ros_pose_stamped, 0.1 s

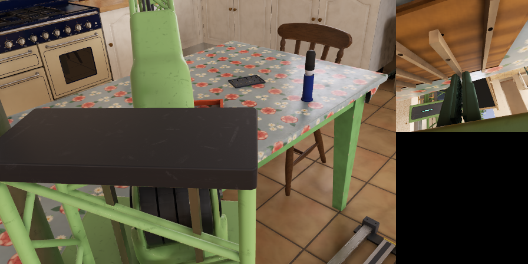R 612 100 35, -59 -38 -71, 55 -84 0, 4. Base. Camera -398 -136 633, 85 16 -50, 14 -99 -7
pose: {position: {x: 0.6123, y: 0.0996, z: 0.0350}, orientation: {x: 0.887, y: 0.264, z: -0.364, w: 0.108}}
gripper: {position: 0.0045}
base: {forward: 0.0000, left: 0.0000, turn_left: 0.000}

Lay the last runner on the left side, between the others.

pose: {position: {x: 0.6114, y: 0.1006, z: 0.0240}, orientation: {x: 0.887, y: 0.264, z: -0.363, w: 0.107}}
gripper: {position: 0.0003}
base: {forward: 0.0000, left: 0.0001, turn_left: 0.000}
